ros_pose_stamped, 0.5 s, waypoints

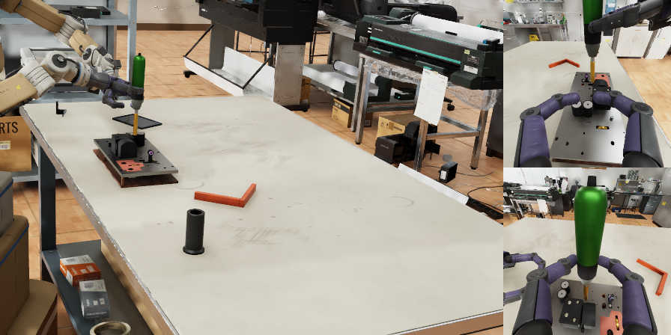R 535 -67 989, 82 50 -28, 52 -85 0, 27, tips 0 -21 145, 0 22 146. L 499 29 909, 47 -84 -26, -87 -50 3, 18, tips 0 17 130, 0 -18 130. Base. Camera 833 -2004 1457, 2 94 -33, 100 1 8
right_pose: {position: {x: 0.5349, y: -0.0670, z: 0.9893}, orientation: {x: -0.769, y: -0.219, z: -0.578, w: 0.163}}
right_gripper: {position: 0.0268}
right_thumb: {thumb_x: 0.0000, thumb_y: -0.0213, thumb_z: 0.1451}
right_index: {index_x: 0.0000, index_y: 0.0222, index_z: 0.1456}
left_pose: {position: {x: 0.4987, y: 0.0291, z: 0.9093}, orientation: {x: 0.692, y: -0.388, z: 0.520, w: 0.316}}
left_gripper: {position: 0.0177}
left_thumb: {thumb_x: 0.0000, thumb_y: 0.0165, thumb_z: 0.1299}
left_index: {index_x: 0.0000, index_y: -0.0177, index_z: 0.1305}
base: {forward: 0.0000, left: 0.0000, turn_left: 0.000}

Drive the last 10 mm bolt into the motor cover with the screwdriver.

right_pose: {position: {x: 0.4946, y: -0.0374, z: 1.0093}, orientation: {x: -0.684, y: -0.410, z: -0.589, w: 0.131}}
right_gripper: {position: 0.0121}
right_thumb: {thumb_x: 0.0000, thumb_y: 0.0058, thumb_z: 0.1322}
right_index: {index_x: 0.0000, index_y: -0.0176, index_z: 0.1229}
left_pose: {position: {x: 0.4677, y: 0.1388, z: 0.8893}, orientation: {x: 0.761, y: -0.403, z: 0.419, w: 0.287}}
left_gripper: {position: 0.0000}
left_thumb: {thumb_x: 0.0000, thumb_y: 0.0064, thumb_z: 0.1233}
left_index: {index_x: 0.0000, index_y: 0.0042, index_z: 0.1193}
base: {forward: -0.0001, left: 0.0003, turn_left: 0.000}
